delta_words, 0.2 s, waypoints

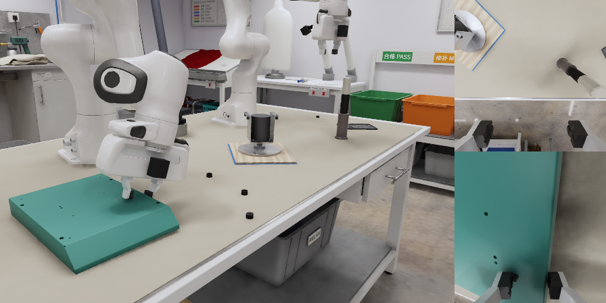R -175 297 714, -23 95 -23, 66 32 68, 37. L 342 20 1309, 0 100 0, 64 0 77, 80. Camera 345, 0 28 96, 100 -2 0

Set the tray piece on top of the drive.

R close 37 L right 0
